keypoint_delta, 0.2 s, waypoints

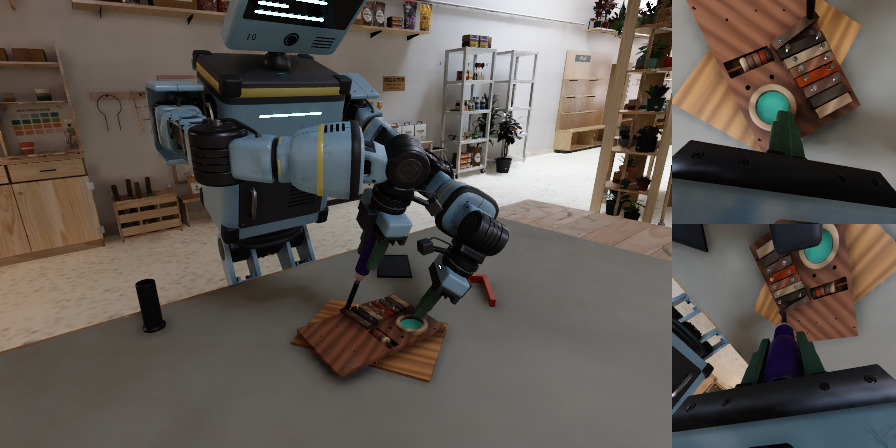R 53 289 675, -27 92 29, 32 37 -87, 34. L 162 428 693, -53 84 6, 12 0 99, 0. Base. Camera 472, -1 31 95, 100 3 0

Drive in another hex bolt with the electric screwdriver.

R500500498505504490497495515 L499509501503500506502500497 B500500500
